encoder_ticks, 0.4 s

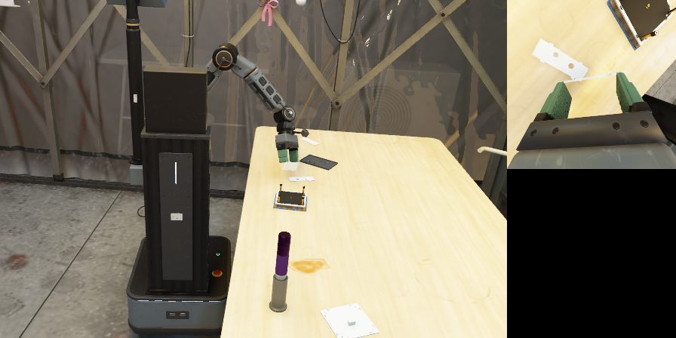R joints 97 28 110 -48 41 66, -92 -449 843, -51 -11 -86, -71 63 33, 73. Torso joints 405. Base. Camera -1890 -189 1613, 91 -6 -41, -4 -100 5
3157,2363,3301,1499,2517,2802,73,405,0,0,2048

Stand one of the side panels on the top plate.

3208,2424,3225,1469,2582,3076,66,405,0,0,2048
